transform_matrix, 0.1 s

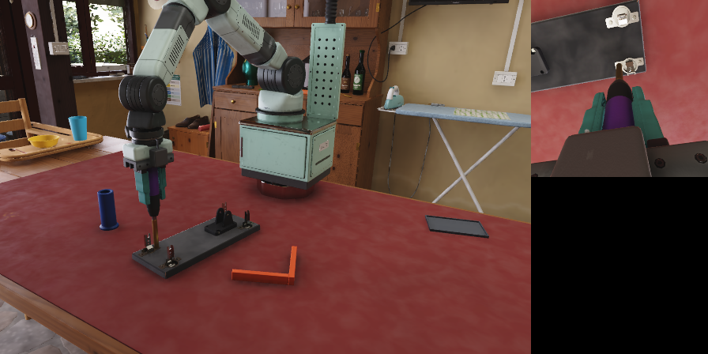R 555 -48 910, 0 1 -100, 99 -15 0, 30. Camera 1125 572 1240, -82 -47 -33, -51 86 2
matrix: 0.153 0.988 -0.002 0.555 0.988 -0.153 0.008 -0.048 0.008 -0.003 -1.000 0.910; gripper: 0.030

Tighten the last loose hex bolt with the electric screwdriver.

matrix: 0.154 0.988 -0.002 0.555 0.988 -0.154 0.010 -0.048 0.010 -0.003 -1.000 0.907; gripper: 0.000
